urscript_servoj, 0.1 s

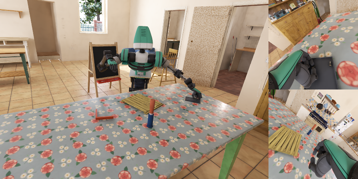R joints 53 54 -11 113 75 -79 -1, 552 -241 1009, 21 14 -97, 79 55 25, 1, tips 18 35 106, 18 59 108, 6 44 74, -10 40 66, -21 39 59. L joints 13 57 5 93 19 -89 100, 477 605 759, 22 3 -97, 12 -99 -1, 1, tips 17 -35 107, 18 -59 108, 6 -43 74, -10 -40 66, -21 -39 59. Torso joints 169. Base. Camera 1931 0 1424, -92 -3 -38, -6 100 6
servoj([0.9268, 0.9488, -0.1895, 1.9743, 1.3123, -1.3746, -0.0180]) # right
rq_move(251) # right
set_thumb([0.018, 0.035, 0.106]) # right
set_index([0.018, 0.059, 0.108]) # right
set_middle([0.006, 0.044, 0.074]) # right
set_ring([-0.010, 0.040, 0.066]) # right
set_little([-0.021, 0.039, 0.059]) # right
servoj([0.2298, 1.0024, 0.0885, 1.6290, 0.3335, -1.5527, 1.7370]) # left
rq_move(252) # left
set_thumb([0.017, -0.035, 0.107]) # left
set_index([0.018, -0.059, 0.108]) # left
set_middle([0.006, -0.043, 0.074]) # left
set_ring([-0.010, -0.040, 0.066]) # left
set_little([-0.021, -0.039, 0.059]) # left
set_torso([0.169])
set_base([0.000, 0.000, 0.0000])

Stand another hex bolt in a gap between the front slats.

set_thumb([0.018, 0.034, 0.106]) # right
set_ring([-0.010, 0.041, 0.065]) # right
servoj([0.2303, 1.0017, 0.0874, 1.6273, 0.3323, -1.5508, 1.7369]) # left
rq_move(255) # left
set_thumb([0.018, -0.037, 0.105]) # left
set_index([0.018, -0.057, 0.107]) # left
